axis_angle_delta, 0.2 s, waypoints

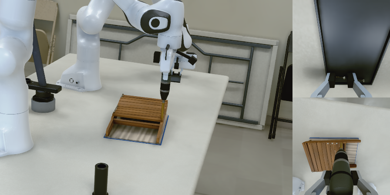R 525 -41 244, 0 0 -100, 11 -99 0, 37. L 432 756 17, 0 0 -100, -99 -14 0, 23. Camera 830 -1692 751, -21 92 -34, 97 25 8

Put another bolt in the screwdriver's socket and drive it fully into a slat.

right position: 0.0 0.0 0.0; rotation: 0.81 -0.58 -0.07 0.2; gripper: 0.1
left position: 0.0 0.0 0.1; rotation: 0.00 0.00 -1.00 0.2
